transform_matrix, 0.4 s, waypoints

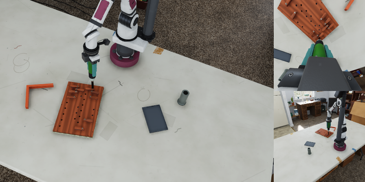R 304 -53 175, 1 -1 -100, -56 -83 0, 34. Camera 1062 356 1255, -56 -13 -82, -37 92 11
matrix: 0.825 -0.565 0.005 0.304 -0.565 -0.825 -0.006 -0.053 0.008 0.002 -1.000 0.175; gripper: 0.034

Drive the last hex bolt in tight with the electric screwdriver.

matrix: 0.825 -0.564 0.001 0.304 -0.564 -0.825 -0.014 -0.053 0.009 0.011 -1.000 0.176; gripper: 0.000
